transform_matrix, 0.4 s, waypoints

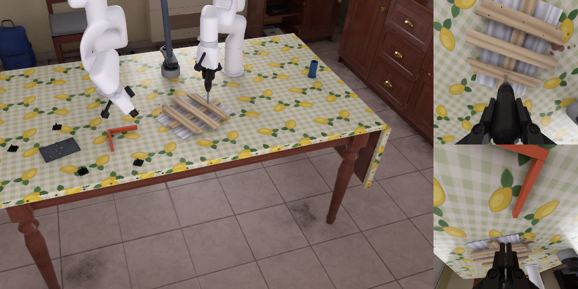R 451 -269 882, -17 42 -89, -97 -23 8, 2. L 361 95 954, -1 0 -100, -73 -68 1, 31. Camera 1942 -414 1961, -72 25 -65, 31 95 3
right matrix: 0.169 -0.971 -0.170 0.451 -0.878 -0.227 0.422 -0.269 -0.448 0.078 -0.891 0.882; gripper: 0.002
left matrix: 0.683 -0.730 -0.010 0.361 -0.730 -0.683 0.003 0.095 -0.009 0.005 -1.000 0.954; gripper: 0.031

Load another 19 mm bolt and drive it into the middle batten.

right matrix: 0.222 -0.963 -0.155 0.448 -0.802 -0.271 0.532 -0.206 -0.554 0.006 -0.832 0.888; gripper: 0.000
left matrix: 0.683 -0.730 -0.002 0.361 -0.730 -0.683 0.004 0.096 -0.005 -0.001 -1.000 0.949; gripper: 0.000
